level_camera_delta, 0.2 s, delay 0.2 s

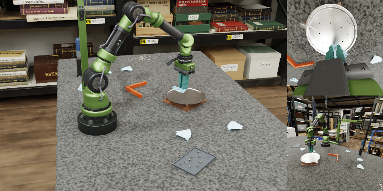R 196 674 1539, 0 100 0, 57 0 -82, 13. Camera 1534, 0 43 90, 100 -1 0

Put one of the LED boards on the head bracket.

R512506495500440500498
